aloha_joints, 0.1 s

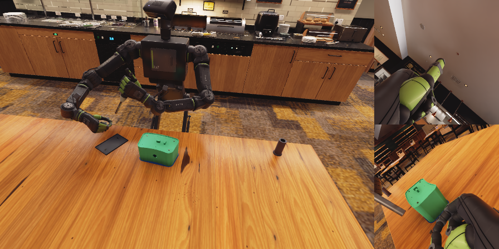R joints 56 40 -56 54 136 -76 -13, 527 -181 128, -54 76 -36, 83 55 -7, 0, tips 18 39 106, 19 51 108, 7 44 67, -10 41 60, -21 40 54. L joints 56 16 -65 81 11 45 132, 440 -115 356, -61 -72 33, -75 39 -54, 0, tips 65 -95 80, 22 -39 75, 5 -36 73, -11 -34 72, -29 -46 78. Torso joints 372. Base. Camera 1303 288 748, -80 -8 -59, -13 99 5
[0.972, 0.277, -1.129, 1.406, 0.184, 0.783, 2.305, 0.00, 0.065, -0.095, 0.080, 0.022, -0.039, 0.075, 0.005, -0.036, 0.073, -0.011, -0.034, 0.072, -0.029, -0.046, 0.078, 0.976, 0.706, -0.982, 0.943, 2.368, -1.334, -0.224, 0.00, 0.018, 0.039, 0.106, 0.019, 0.051, 0.108, 0.007, 0.044, 0.067, -0.010, 0.041, 0.060, -0.021, 0.040, 0.054, 0.372, 0.000, 0.000, 0.000]

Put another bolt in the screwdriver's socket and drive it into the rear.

[0.975, 0.278, -1.130, 1.406, 0.182, 0.784, 2.305, 0.00, 0.064, -0.096, 0.080, 0.022, -0.040, 0.071, 0.005, -0.038, 0.067, -0.011, -0.035, 0.068, -0.029, -0.046, 0.076, 1.078, 0.691, -1.035, 0.970, 2.282, -1.391, -0.155, 0.00, 0.019, 0.047, 0.101, 0.021, 0.042, 0.102, 0.007, 0.044, 0.065, -0.010, 0.041, 0.057, -0.021, 0.041, 0.052, 0.372, 0.000, 0.000, 0.000]
